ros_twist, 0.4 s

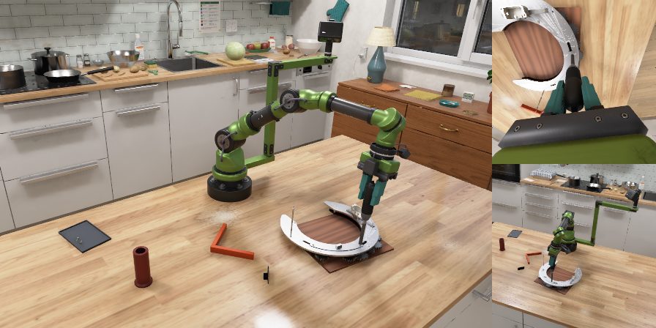R 545 85 200, -1 -16 -99, 100 0 -1, 31. Camera 1101 -796 747, -71 56 -42, 61 79 3

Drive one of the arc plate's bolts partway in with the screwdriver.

twist: {linear: {x: -0.009, y: -0.002, z: -0.002}, angular: {x: 0.00, y: 0.00, z: 0.00}}
gripper: {position: 0.000}
